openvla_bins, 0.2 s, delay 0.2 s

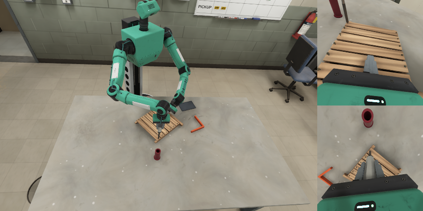R 10 154 1162, -8 68 73, -100 -1 -10, 27. L 43 95 1408, -64 77 -2, -69 -56 46, 0. Base. Camera 1127, 8 -68 -73

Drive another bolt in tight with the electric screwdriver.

128 129 128 128 128 128 32 128 128 128 128 128 128 0 128 128 128
